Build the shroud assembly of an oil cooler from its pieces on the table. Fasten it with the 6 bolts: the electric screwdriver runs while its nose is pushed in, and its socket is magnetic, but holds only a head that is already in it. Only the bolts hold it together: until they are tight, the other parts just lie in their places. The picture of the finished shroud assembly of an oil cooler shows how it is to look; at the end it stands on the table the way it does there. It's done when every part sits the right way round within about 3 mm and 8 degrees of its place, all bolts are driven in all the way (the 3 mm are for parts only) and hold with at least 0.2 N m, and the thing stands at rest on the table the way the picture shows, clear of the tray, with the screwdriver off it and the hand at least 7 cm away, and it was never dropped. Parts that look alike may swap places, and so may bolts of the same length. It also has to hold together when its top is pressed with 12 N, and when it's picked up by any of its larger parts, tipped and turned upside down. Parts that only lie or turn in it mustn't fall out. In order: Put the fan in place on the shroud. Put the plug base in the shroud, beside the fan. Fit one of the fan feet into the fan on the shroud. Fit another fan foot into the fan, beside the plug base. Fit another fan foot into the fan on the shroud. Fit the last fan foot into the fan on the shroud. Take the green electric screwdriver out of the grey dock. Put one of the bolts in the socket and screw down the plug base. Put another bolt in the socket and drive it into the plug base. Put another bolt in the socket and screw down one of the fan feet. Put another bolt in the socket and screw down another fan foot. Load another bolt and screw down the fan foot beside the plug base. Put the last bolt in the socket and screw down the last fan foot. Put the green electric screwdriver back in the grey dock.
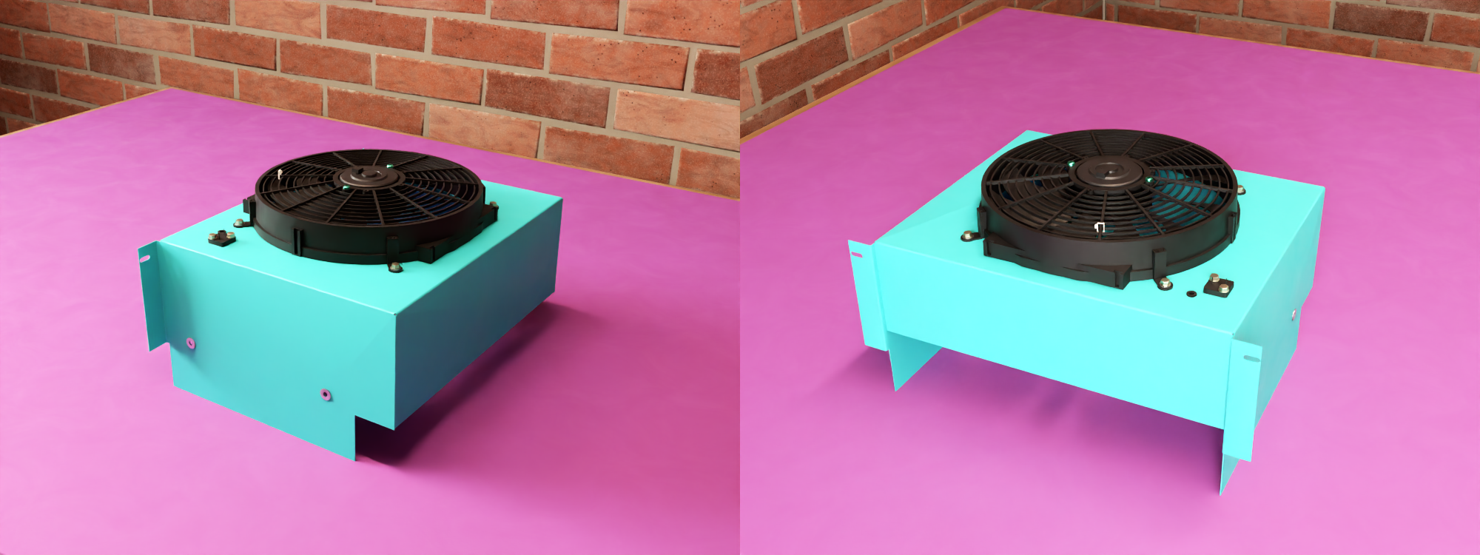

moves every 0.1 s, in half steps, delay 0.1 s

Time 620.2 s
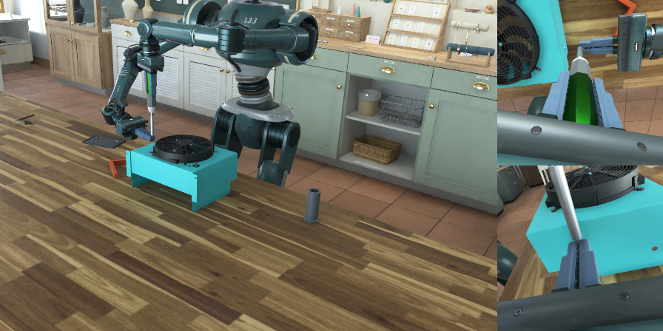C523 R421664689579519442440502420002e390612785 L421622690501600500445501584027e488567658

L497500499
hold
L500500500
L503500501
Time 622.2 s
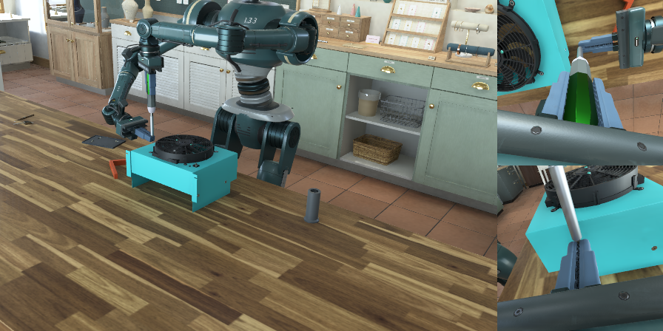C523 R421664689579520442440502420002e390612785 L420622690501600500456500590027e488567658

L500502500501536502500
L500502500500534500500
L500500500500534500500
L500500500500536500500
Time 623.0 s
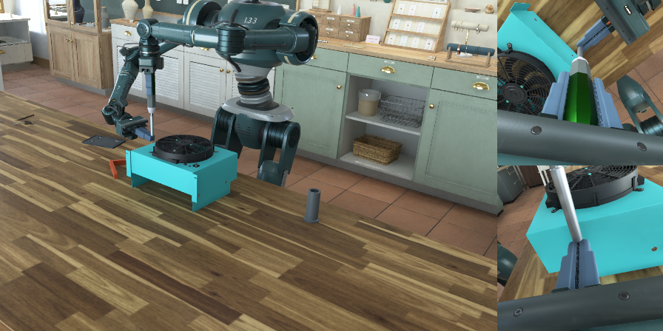C523 R421664689579519442440502420001e390612785 L421623690501600500509500600027e488568658

L500500500500536500500
L500500500500534500500
L500500500500534500500
L500500500501536502500
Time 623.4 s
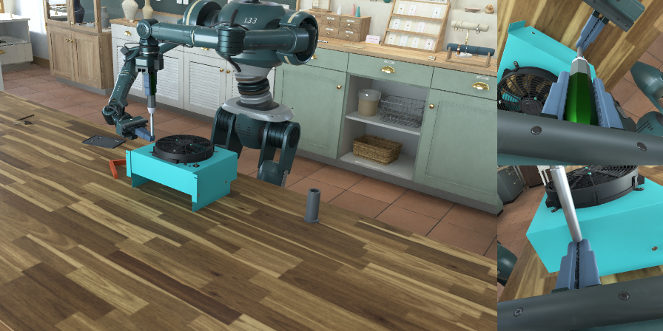C523 R421664689579519442440502420002e390612785 L421623690501600500535499594027e488568658

L501502502501536502500
L499500503500528500500
L498500501500504500500
L500500500500488500500
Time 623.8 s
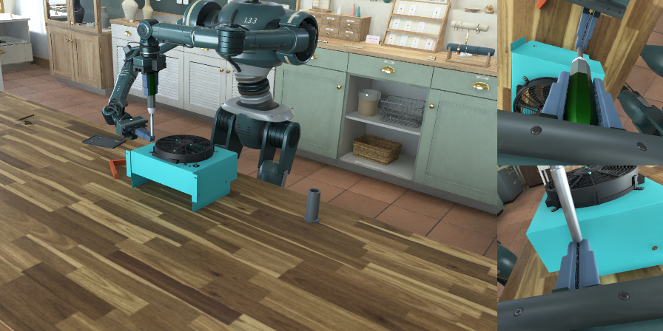C523 R421664689579520442440502420002e390612785 L421623691501600500557499582027e488568658

L500500500501490502500
hold
hold
hold
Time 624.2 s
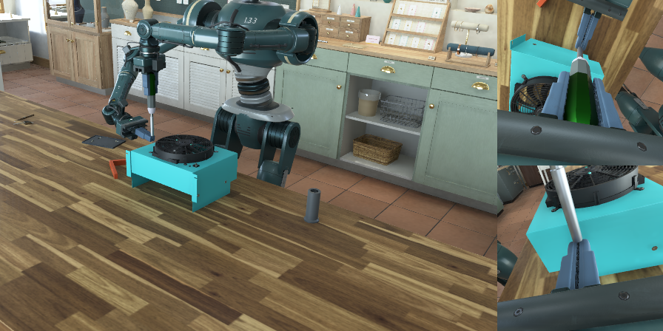C523 R421664689579520442440502420001e390612785 L421623691501600500553499585027e488568657

Le500492500
hold
hold
hold
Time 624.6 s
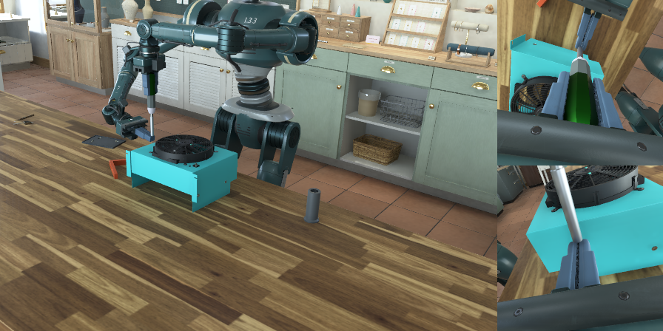C523 R421664689579519442440502420001e390612785 L421623691501600500553499585027e488567658

hold
hold
hold
L500500500
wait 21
R500500500500500500514
R500500500500500500510
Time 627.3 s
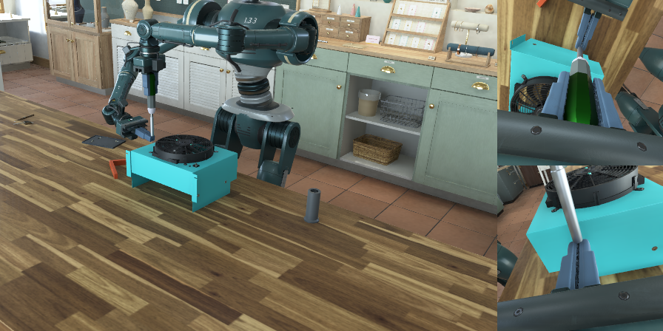C523 R421664689579519442440502420001e390612785 L421623691501600500553499585027e488567658

hold
L500498500
hold
L500496500
R498500501 L500494500
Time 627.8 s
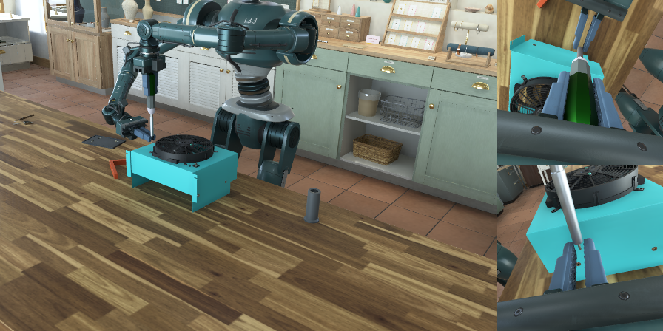C523 R421664689579519442440502420011e390612785 L421623691501600501553499585027e488567657

R494498505 L500490500
R488496508 L500486500
R481496516 L500482500
R469494524502500499500 L500480500
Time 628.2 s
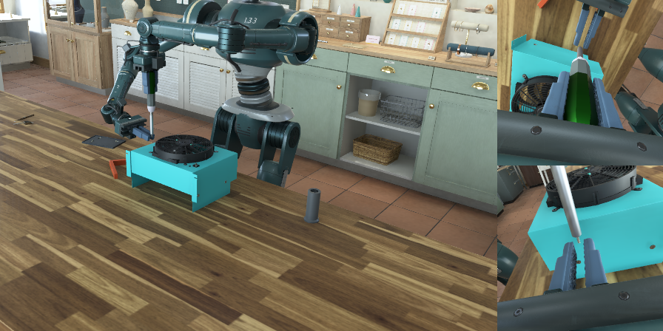C523 R419663691579519442440502420011e389612786 L421621691501600501553499585027e488567657

R457496534519504493500 L501476497500498500500
R448502543548512485500 L499472494500494500500
R447506546567518478500 L500466487500488500500
R450508540573522476500 L504464480500482500500
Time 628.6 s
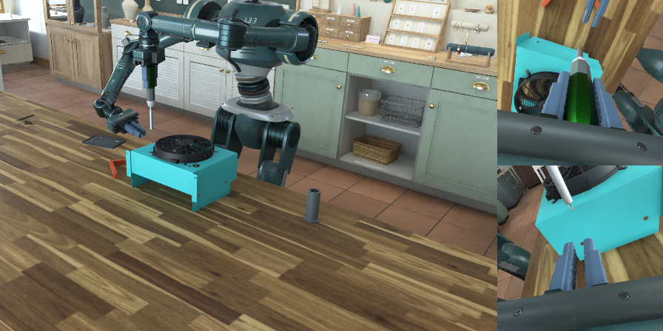C523 R409663699577528443436526427011e387607790 L420616690501600501550499587027e488564658

R455512535574526477500 L506462471500476500500
R457512534574530477500e487456511 L506462466500472500500
R457512534574534477500 L507466463500470500500
R457514534572538478500 L507470459500466500500
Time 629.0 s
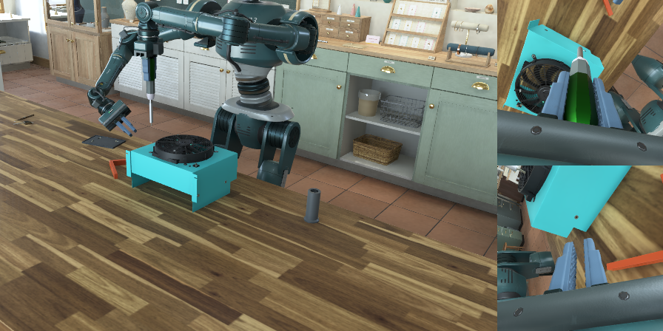C523 R399666708572545447434568468011e384597793 L421608683501600501533499594027e491560656

R459514534571542481500 L508476454499462498500
R459512534567546483500 L510482453499460498500
R459510534565548484500 L510488453498460501500
R459512534565550484500 L510496453498460501500
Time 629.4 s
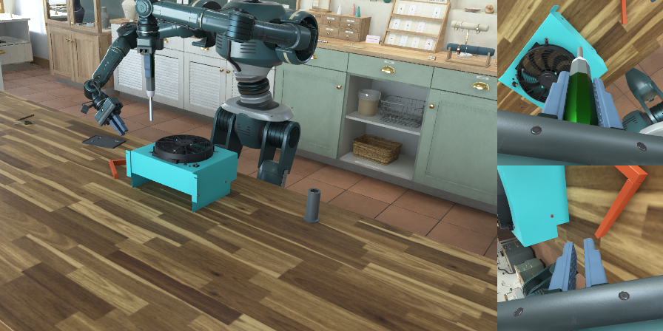C523 R390668716563562453445578529011e383591796 L423603673501600501504499600027e494557653

R458514532562554485500 L508502454500460500500
R457514534561558488500 L509506455500460500500
R457512534557560490500 L510510457500460500500
R457510534556562491500 L510516457500460500500
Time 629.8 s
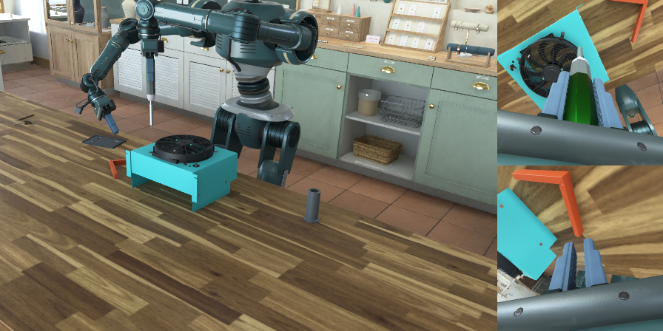C523 R381671724552576461476557579011e383586798 L425604663501600500473500596027e498557649

R457510534552564492500 L508520458500464500500
R457510534551566495500 L508522461500468500500
R458510536547570497500 L507524472500476500500
R456508537544572499500 L503526483500486500500
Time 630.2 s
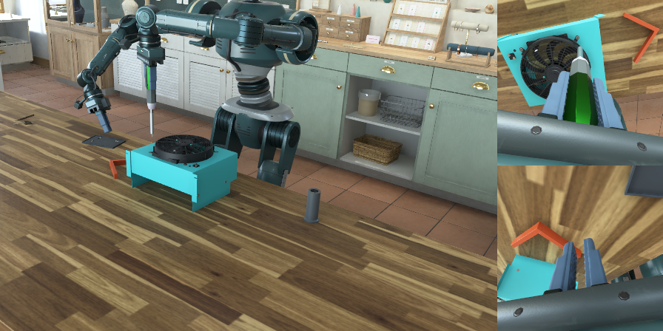C523 R372673731539587471523522595011e382583799 L427609654501600501449500586027e502559646

R455508540542572500500 L501522493500494500500
R455510540539574503500e498486501 L501516497
R456510537537576507500 L500508500
R455508535533576508500
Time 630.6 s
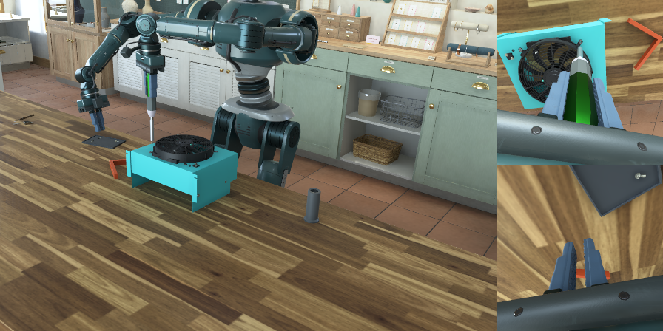C523 R362675739524595481571496571011e383580801 L428614652501600501445500584027e502562645

R456510537529578510500
R457508539526580512500
R458510538524578513500 L500498500
R458516536520576515500
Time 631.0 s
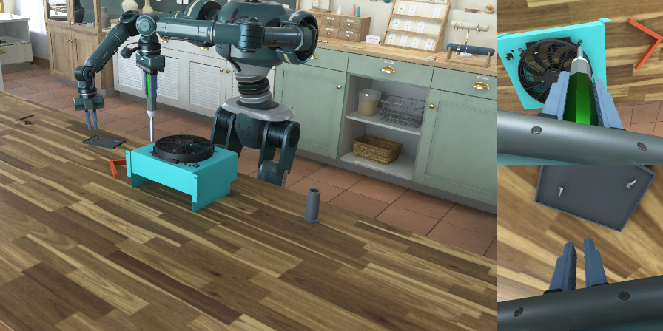C523 R352677747509599492598493517011e383579801 L427614652501600501445500584027e502562645

R470526526513556514500
R486534516506530508500
R496528506504512503500
R501514502
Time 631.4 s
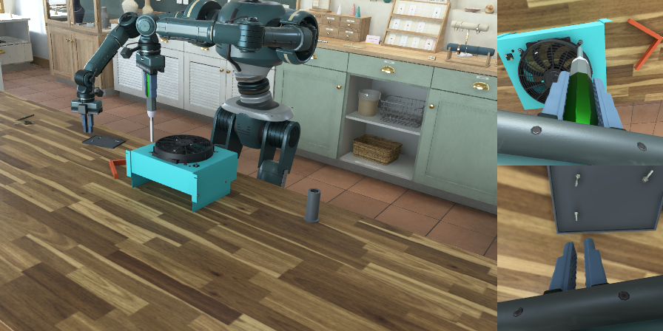C523 R347683751500600500598500482011e382581799 L427614652501600501445500584027e502562645

hold
hold
hold
hold
hold
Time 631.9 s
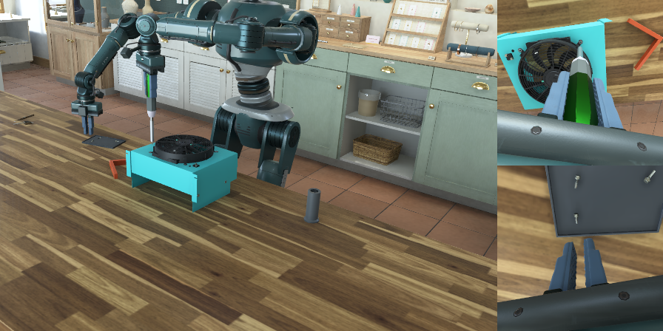C523 R347684751500600500598500482011e382581798 L427614652501600501445499584027e502562645

hold
hold
hold
hold
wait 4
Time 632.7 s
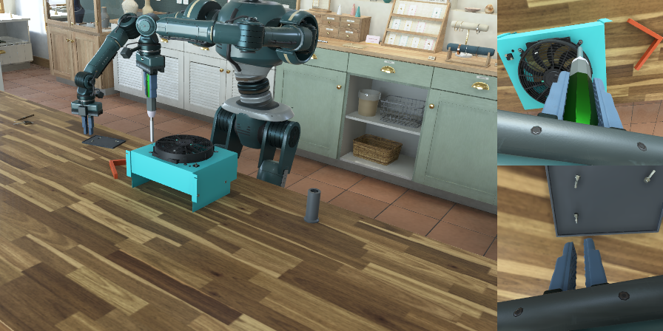C523 R347684751500600500598500482011e382581798 L427614652501600501445499584027e502562645

hold
hold
hold
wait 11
L498500501
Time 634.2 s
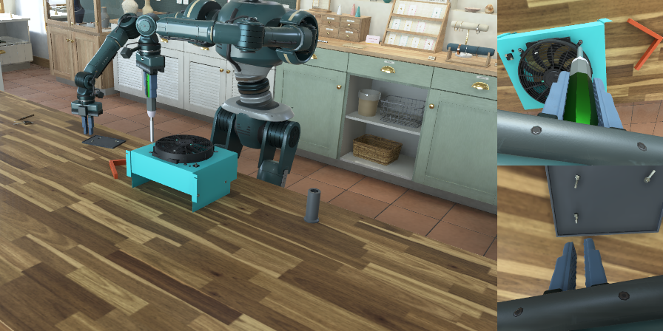C523 R347684751500600500598500482011e382581798 L427614652501600501445500584027e502562645

L496504497
L496506495
L496506495
L496508497
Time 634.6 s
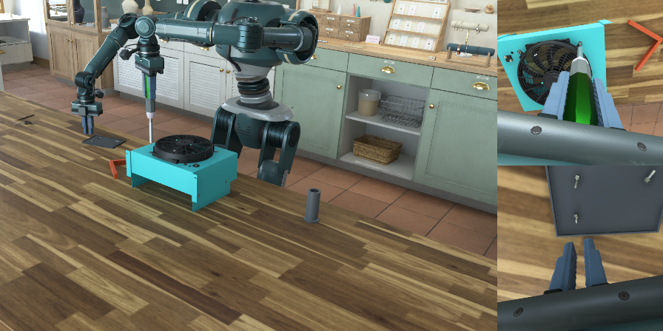C523 R347684751500600500598500482011e382581798 L427615651501600501445499584027e502563645

L497510499
L500510500
L500510500
L500510500
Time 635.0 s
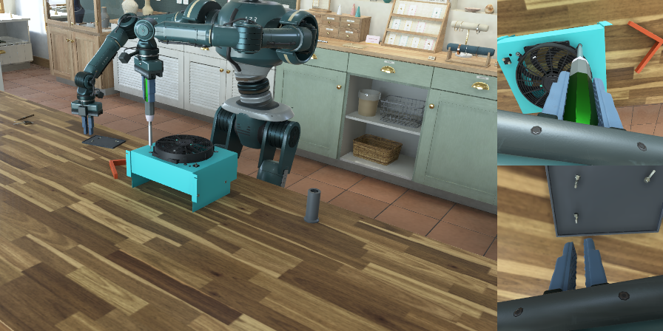C523 R347684751500600500598500482011e382581798 L426618651501600501445500584027e501564645

L500508500
L500506500
hold
L498502501
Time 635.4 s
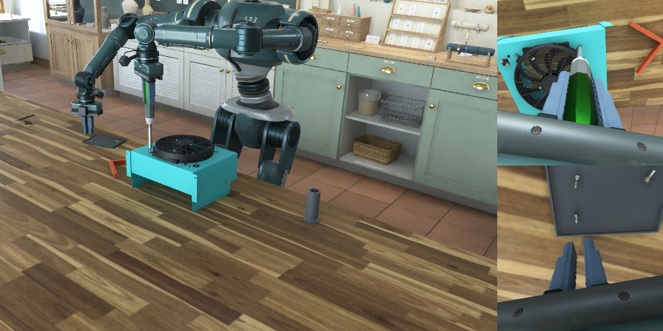C523 R347684751500600500598500482011e382581798 L426620651501600501445499584027e501565645

hold
L500502500
L502502499
L502502499
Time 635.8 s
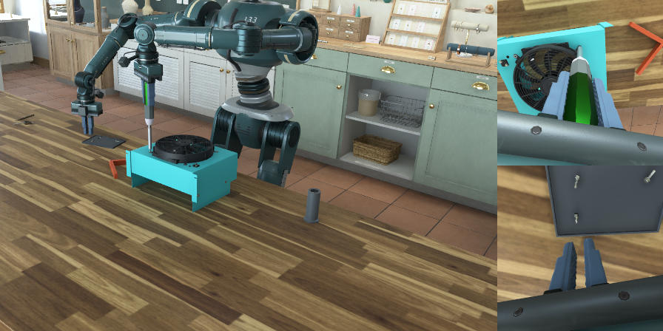C523 R347684751500600500598500482011e382581798 L426620651501600501445499584027e501565645

L500504500
L500498500
hold
hold
hold
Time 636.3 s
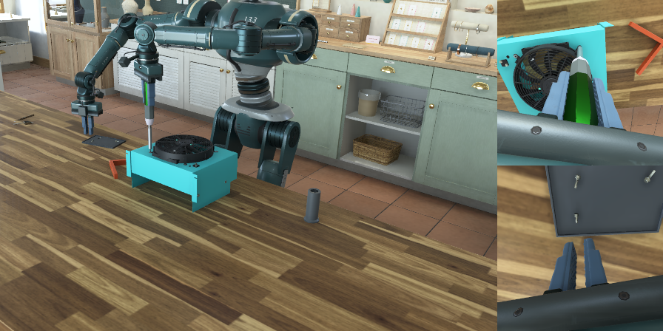C523 R347684751500600500598500482011e382581798 L426620651501600501445499584027e501565645

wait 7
L500498500
hold
hold
hold
hold
hold
hold
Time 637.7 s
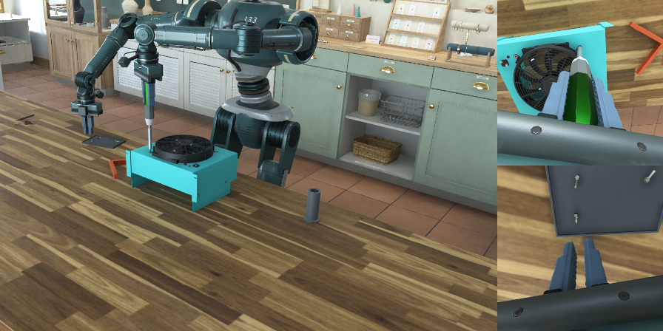C523 R347684751500600500598500482011e382581798 L426620651501600501445499584027e501565645

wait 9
L499500498
hold
L502502499
L504502503
L501500502
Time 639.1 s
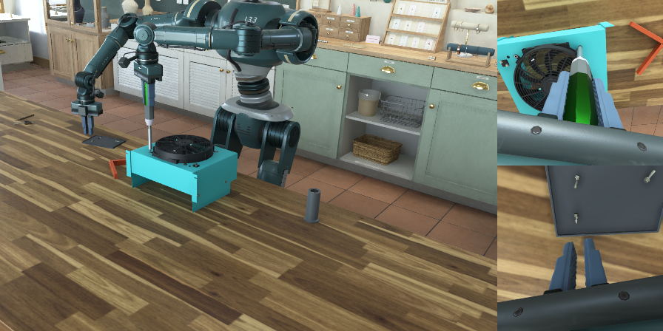C523 R347684751500600500598500482011e382581798 L426621651501600501445499584027e501566645

L496498502
L497500499
L501502497
L502502499
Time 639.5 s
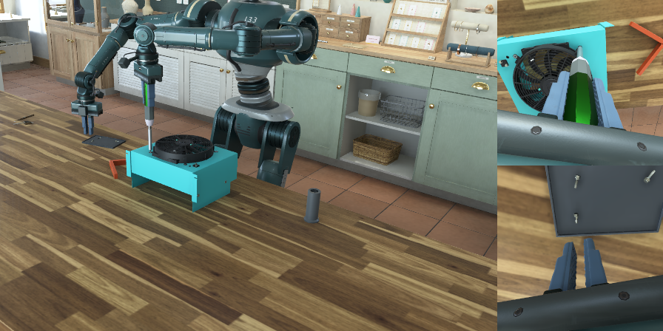C523 R347684751500600500598500482011e382581798 L426621651501600501445500584027e501566645

L502500504
L499500503
L497502499
L499502498
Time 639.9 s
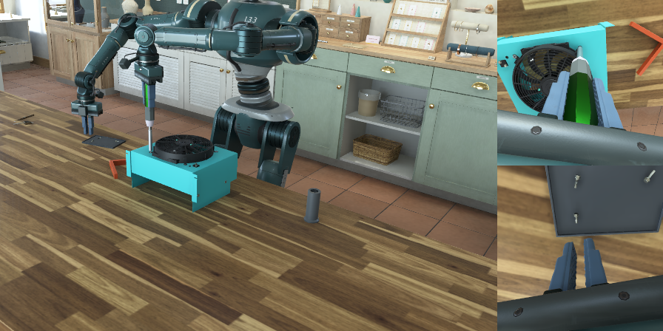C523 R347684751500600500598500482011e382581798 L426622651501600501445500584027e501566645

L504502498
hold
L500502500
L498500501
